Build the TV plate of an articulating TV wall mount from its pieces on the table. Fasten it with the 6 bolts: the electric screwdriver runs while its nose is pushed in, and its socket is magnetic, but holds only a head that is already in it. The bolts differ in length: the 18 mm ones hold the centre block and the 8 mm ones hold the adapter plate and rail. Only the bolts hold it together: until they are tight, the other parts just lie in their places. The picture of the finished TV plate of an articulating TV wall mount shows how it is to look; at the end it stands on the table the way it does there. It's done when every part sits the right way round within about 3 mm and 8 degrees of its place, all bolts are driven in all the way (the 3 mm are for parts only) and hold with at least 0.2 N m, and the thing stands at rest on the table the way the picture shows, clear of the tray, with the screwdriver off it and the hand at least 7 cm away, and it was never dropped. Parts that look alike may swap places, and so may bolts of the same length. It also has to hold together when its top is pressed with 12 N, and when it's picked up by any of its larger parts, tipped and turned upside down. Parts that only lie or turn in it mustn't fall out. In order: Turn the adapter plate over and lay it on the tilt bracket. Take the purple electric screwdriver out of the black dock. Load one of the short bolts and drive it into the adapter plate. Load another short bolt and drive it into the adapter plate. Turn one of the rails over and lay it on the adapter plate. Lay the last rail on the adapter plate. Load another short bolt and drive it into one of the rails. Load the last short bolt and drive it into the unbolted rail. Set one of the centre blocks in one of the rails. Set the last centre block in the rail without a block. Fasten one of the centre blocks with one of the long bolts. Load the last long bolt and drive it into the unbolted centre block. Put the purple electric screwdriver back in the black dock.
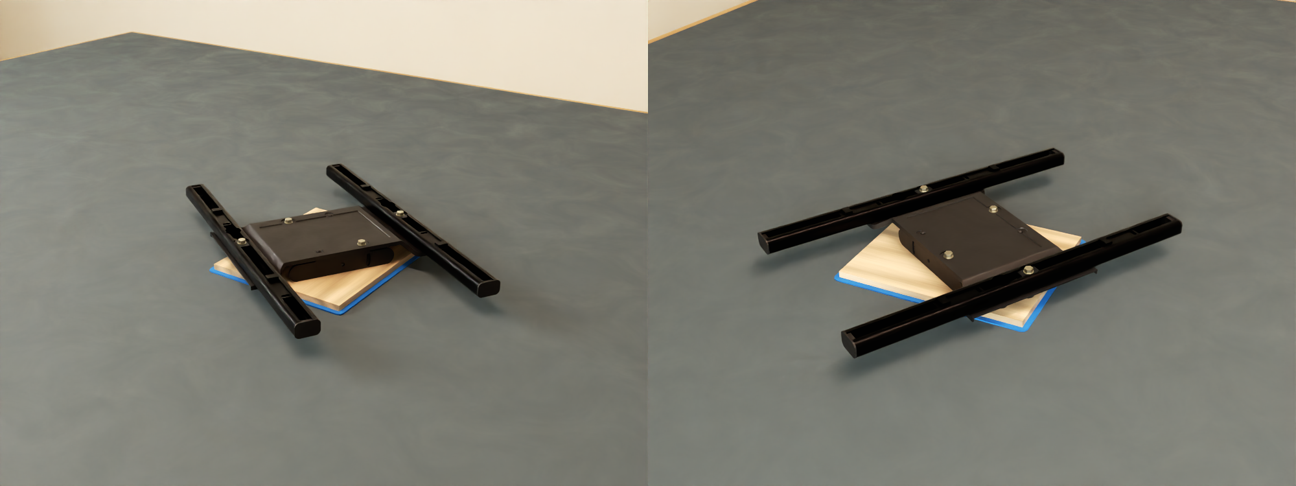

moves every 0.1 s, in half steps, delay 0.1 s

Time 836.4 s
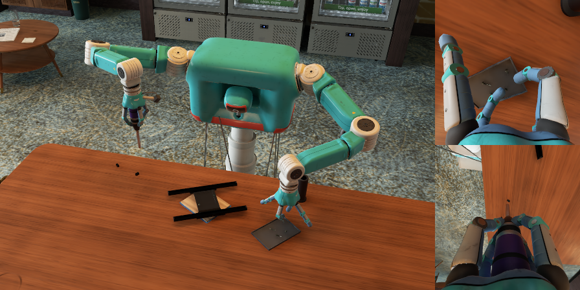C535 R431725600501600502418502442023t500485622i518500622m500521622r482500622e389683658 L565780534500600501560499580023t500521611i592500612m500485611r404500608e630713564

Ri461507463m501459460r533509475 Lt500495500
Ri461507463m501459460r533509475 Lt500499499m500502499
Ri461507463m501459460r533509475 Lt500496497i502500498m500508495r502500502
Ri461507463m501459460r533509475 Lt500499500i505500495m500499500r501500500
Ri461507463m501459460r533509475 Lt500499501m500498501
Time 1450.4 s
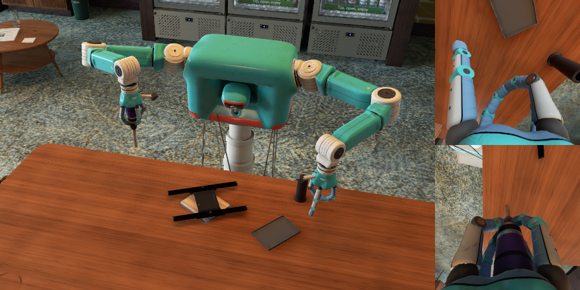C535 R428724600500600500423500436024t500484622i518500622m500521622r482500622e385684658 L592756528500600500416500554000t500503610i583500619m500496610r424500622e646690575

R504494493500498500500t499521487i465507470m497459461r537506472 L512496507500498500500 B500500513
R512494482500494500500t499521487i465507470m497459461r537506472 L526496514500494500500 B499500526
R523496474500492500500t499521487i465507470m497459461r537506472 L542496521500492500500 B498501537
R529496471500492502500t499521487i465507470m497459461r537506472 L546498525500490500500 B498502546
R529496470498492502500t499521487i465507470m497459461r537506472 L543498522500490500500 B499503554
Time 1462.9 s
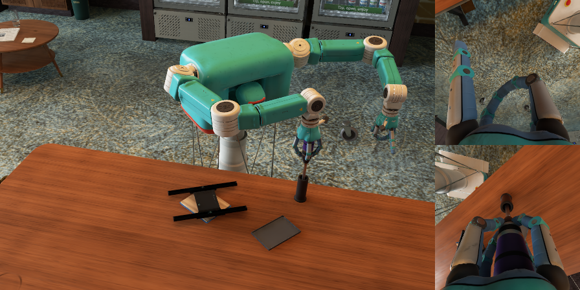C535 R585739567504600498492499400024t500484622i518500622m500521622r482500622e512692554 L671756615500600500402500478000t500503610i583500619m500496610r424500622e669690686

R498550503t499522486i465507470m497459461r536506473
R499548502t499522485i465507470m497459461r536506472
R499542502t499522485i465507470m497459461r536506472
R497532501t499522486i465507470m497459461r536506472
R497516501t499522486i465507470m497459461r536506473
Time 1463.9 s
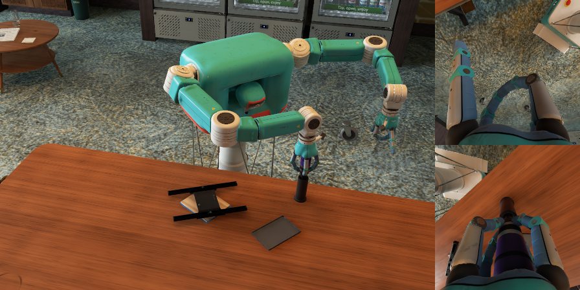C535 R585755567504600498492499400024t500484622i518500622m500521622r482500622e511702554 L671756615500600500402500478000t500503610i583500619m500496610r424500622e669690686

Rt499522486i465507470m497459461r536506473
Rt499522485i465507470m497459461r536506472
Rt499522485i465507470m497459461r536506472
R499496502t499522486i465507470m497459461r536506473
R499500502t499522486i465507470m497459461r536506473
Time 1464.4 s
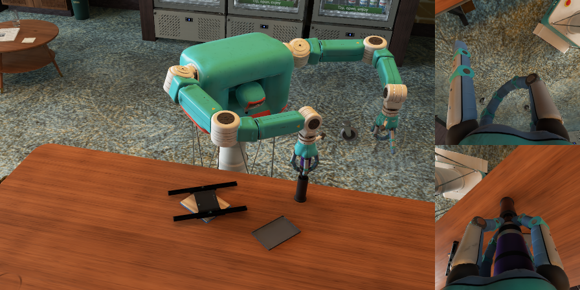C535 R585755567504600498492499400024t500484622i518500622m500521622r482500622e511702554 L671756615500600500402500478000t500503610i583500619m500496610r424500622e669690686

R499502502t499522486i465507470m497459461r536506473e500496500
R499502502t499522485i465507470m497459461r536506472
R499502502t499522485i465507470m497459461r536506472
R499504502t499522486i465507470m497459461r536506473
R499502502t499522486i465507470m497459461r536506473
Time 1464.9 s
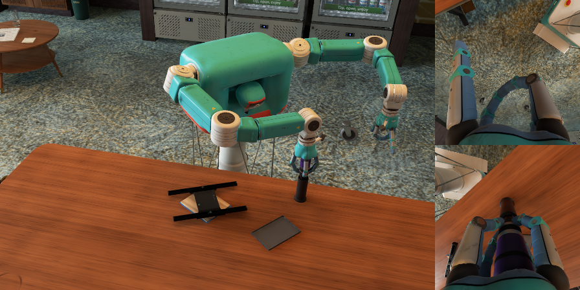C535 R585757567504600498492499400024t500484622i518500622m500521622r482500622e511702554 L671756615500600500402500478000t500503610i583500619m500496610r424500622e669690686

R499502502t499522486i465507470m497459461r536506473
R499504502t499522485i465507470m497459461r536506472
R497504501t499522485i465507470m497459461r536506472
R498504499t499522486i465507470m497459461r536506473
R499496502t499522486i465507470m497459461r536506473
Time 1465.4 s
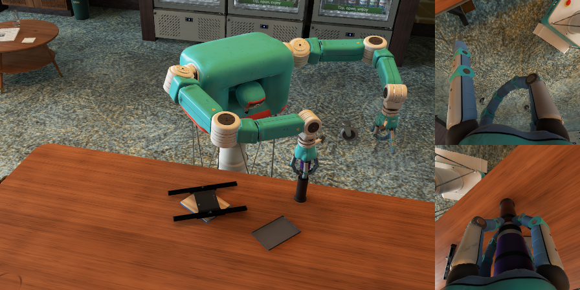C535 R585758568504600498492499400024t500484622i518500622m500521622r482500622e511703554 L671756615500600500402500478000t500503610i583500619m500496610r424500622e669690686

R497496501t499522485i465507470m497459461r536506472
Rt499522486i465507470m497459461r536506473
Rt499522486i465507470m497459461r536506473
Rt499522486i465507470m497459461r536506473
Rt499522486i465507470m497459461r536506473
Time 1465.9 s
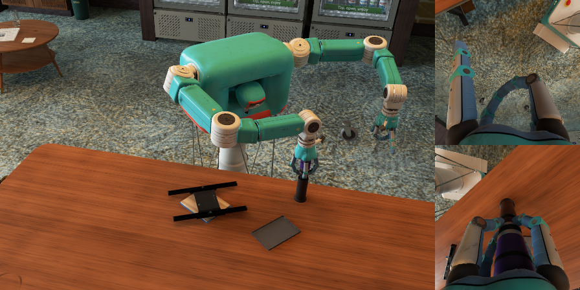C535 R585758568504600498492499400024t500484622i518500622m500521622r482500622e511703554 L671756615500600500402500478000t500503610i583500619m500496610r424500622e669690686

Rt499522485i465507470m497459461r536506472
Rt499522485i465507470m497459461r536506472
Rt499522486i465507470m497459461r536506473
Rt499522486i465507470m497459461r536506473
Rt499514492i476502485m498470480r525504486
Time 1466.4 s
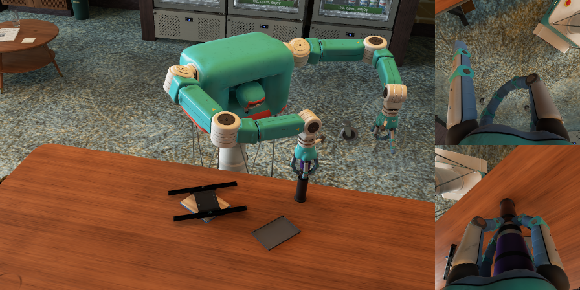C535 R585758568504600498492499400024t500484622i518500622m500521622r482500622e511703554 L671756615500600500402500478000t500503610i583500619m500496610r424500622e669690686

R498498499t500503499i495501498m499494498r505501498
Rt500499500i501500500m500501500r499500500
Rt500498500i502500500m500502500r498500500
R498498499t500497500i503500500m500503500r497500500
Rt500493500i506500500m500506500r494500500
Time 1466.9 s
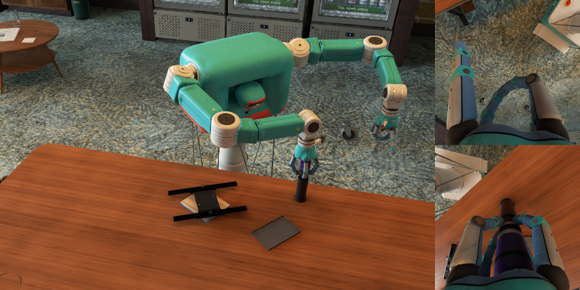C535 R585758567504600498492499400029t500481623i521500622m500524622r479500623e511703554 L671756615500600500402500478000t500503610i583500619m500496610r424500622e669690686

Rt500482500i517500500m500515500r484500500
Rt500476500i523500500m500522500r478500500
Rt500482500i518500500m500516500
Ri510500500m500509500r489500500
hold
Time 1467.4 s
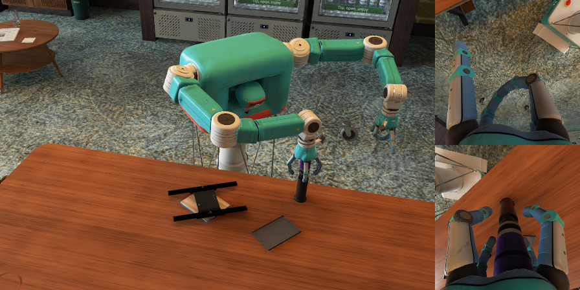C535 R585758567504600498492498400073t500457623i542500623m500543623r459500623e511703554 L671756615500600500402500478000t500503610i583500619m500496610r424500622e669690686

hold
hold
hold
hold
hold
